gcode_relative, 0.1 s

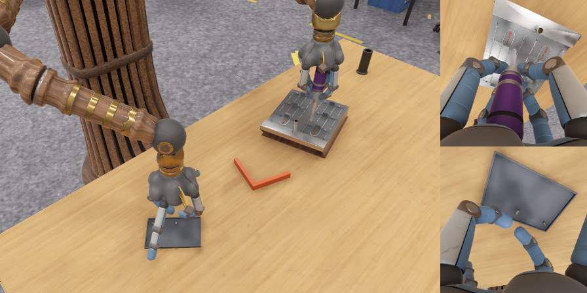R 719 -304 793, -1 0 -100, -89 -45 1, 12, tips 0 -16 163, 146 0 157, 0 16 163, -146 0 158. L 748 247 951, 5 2 -100, -15 -99 -3, 17, tips 0 21 177, 24 -2 178, -1 -16 176, -14 -4 176. Base. Camera 1260 -660 1630, -53 51 -68, 69 72 0

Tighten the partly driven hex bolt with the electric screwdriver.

T1 G91 G1 X0.0 Y0.0 Z0.0 A0.0 B0.0 C0.0 S12.7
T2 G91 G1 X0.0 Y0.0 Z0.0 A0.7 B0.1 C0.0 S2.0
T2 M100 (middle) -0.2 -0.9 1.0
T2 M100 (ring) -0.2 0.9 1.1
